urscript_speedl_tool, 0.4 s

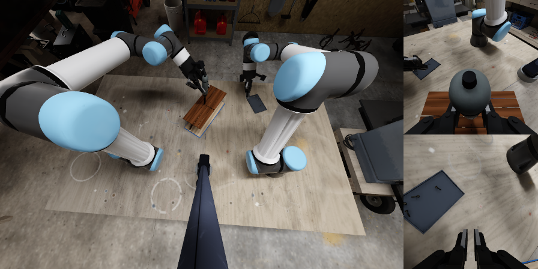R 303 719 577, 14 84 -52, -44 -42 -79, 10. L 10 556 493, 62 68 -40, -56 2 -83, 31. Camera 839, 0 93 37, 100 0 0

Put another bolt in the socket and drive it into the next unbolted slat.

speedl(in_tool([0.054, -0.028, 0.036, 0.34, -0.05, -0.59]), a=5) # right
rq_move(225) # right
speedl(in_tool([0.000, 0.000, 0.000, 0.00, 0.00, 0.00]), a=5) # left
rq_move(224) # left
